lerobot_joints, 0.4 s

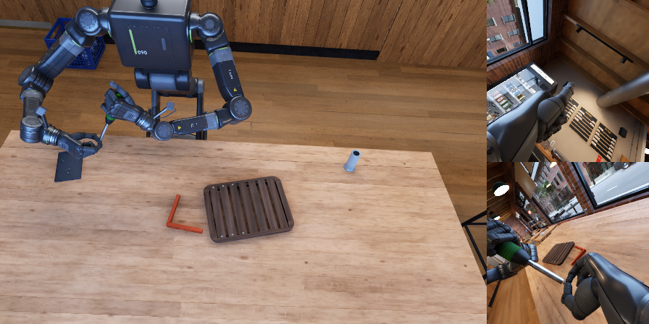R joints 38 47 -35 91 122 -64 10, 440 -135 953, -51 79 -33, 85 52 -7, 0, tips 17 41 106, 19 53 108, 6 45 63, -10 43 56, -22 42 51. L joints 53 23 -65 96 10 44 131, 362 -83 1143, -68 -65 33, -70 43 -57, 0, tips 65 -95 79, 21 -36 70, 5 -32 67, -11 -28 61, -28 -39 73. Torso joints 282. Base. Camera 1212 330 1881, -61 3 -79, -2 100 6
{"right_j1.pos": 38.2, "right_j2.pos": 47.4, "right_j3.pos": -35.4, "right_j4.pos": 91.2, "right_j5.pos": 122.2, "right_j6.pos": -64.1, "right_j7.pos": 9.8, "right_grip.pos": 0, "right_thumb_x.pos": 17.5, "right_thumb_y.pos": 40.6, "right_thumb_z.pos": 106.1, "right_index_x.pos": 18.9, "right_index_y.pos": 53.0, "right_index_z.pos": 107.9, "right_middle_x.pos": 6.4, "right_middle_y.pos": 44.8, "right_middle_z.pos": 63.0, "right_ring_x.pos": -9.8, "right_ring_y.pos": 42.9, "right_ring_z.pos": 56.3, "right_little_x.pos": -21.9, "right_little_y.pos": 41.6, "right_little_z.pos": 51.0, "left_j1.pos": 52.9, "left_j2.pos": 23.4, "left_j3.pos": -64.5, "left_j4.pos": 96.2, "left_j5.pos": 10.4, "left_j6.pos": 43.9, "left_j7.pos": 130.9, "left_grip.pos": 0, "left_thumb_x.pos": 65.1, "left_thumb_y.pos": -94.6, "left_thumb_z.pos": 79.3, "left_index_x.pos": 21.4, "left_index_y.pos": -35.6, "left_index_z.pos": 69.9, "left_middle_x.pos": 5.2, "left_middle_y.pos": -32.0, "left_middle_z.pos": 66.9, "left_ring_x.pos": -10.8, "left_ring_y.pos": -27.7, "left_ring_z.pos": 60.9, "left_little_x.pos": -27.5, "left_little_y.pos": -39.0, "left_little_z.pos": 72.6, "t1.pos": 282.1, "forward.pos": 0.0, "left.pos": 0.0, "turn_left.pos": 0.0}

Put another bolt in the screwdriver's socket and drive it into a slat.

{"right_j1.pos": 39.6, "right_j2.pos": 47.1, "right_j3.pos": -36.0, "right_j4.pos": 90.7, "right_j5.pos": 122.3, "right_j6.pos": -66.0, "right_j7.pos": 10.5, "right_grip.pos": 0, "right_thumb_x.pos": 18.6, "right_thumb_y.pos": 45.6, "right_thumb_z.pos": 103.5, "right_index_x.pos": 19.9, "right_index_y.pos": 47.4, "right_index_z.pos": 104.6, "right_middle_x.pos": 6.4, "right_middle_y.pos": 45.0, "right_middle_z.pos": 63.5, "right_ring_x.pos": -10.1, "right_ring_y.pos": 42.5, "right_ring_z.pos": 56.3, "right_little_x.pos": -21.6, "right_little_y.pos": 41.6, "right_little_z.pos": 50.9, "left_j1.pos": 53.1, "left_j2.pos": 23.4, "left_j3.pos": -64.6, "left_j4.pos": 96.2, "left_j5.pos": 10.3, "left_j6.pos": 44.0, "left_j7.pos": 130.9, "left_grip.pos": 0, "left_thumb_x.pos": 64.0, "left_thumb_y.pos": -95.2, "left_thumb_z.pos": 79.3, "left_index_x.pos": 21.6, "left_index_y.pos": -38.0, "left_index_z.pos": 64.3, "left_middle_x.pos": 5.2, "left_middle_y.pos": -35.3, "left_middle_z.pos": 60.3, "left_ring_x.pos": -11.6, "left_ring_y.pos": -30.0, "left_ring_z.pos": 56.6, "left_little_x.pos": -27.6, "left_little_y.pos": -38.9, "left_little_z.pos": 70.1, "t1.pos": 282.2, "forward.pos": 0.1, "left.pos": 0.0, "turn_left.pos": 0.0}
